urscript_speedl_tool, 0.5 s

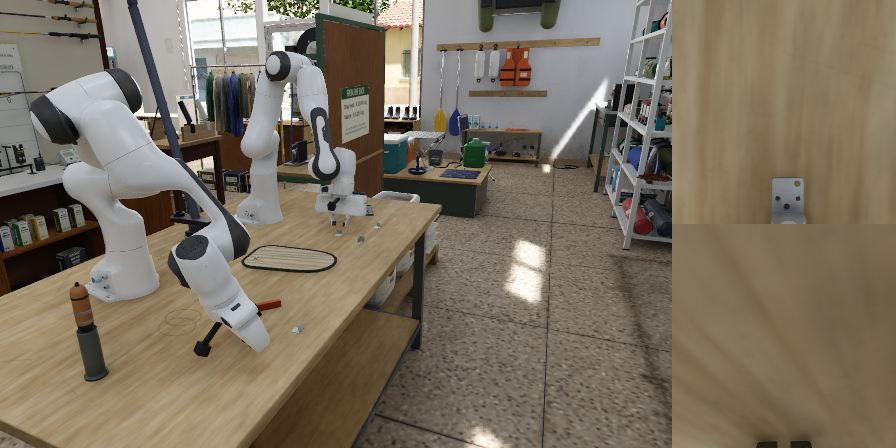R -213 585 914, 28 93 24, -65 0 76, 27. L 2 556 1672, -10 97 -24, -93 -1 38, 34. Camera 605, -1 32 95, 100 2 0

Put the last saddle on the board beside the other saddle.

speedl(in_tool([0.004, -0.001, 0.000, 0.01, -0.14, 0.01]), a=5) # right
rq_move(172) # right
speedl(in_tool([0.000, 0.000, 0.000, 0.00, 0.00, 0.00]), a=5) # left
rq_move(147) # left
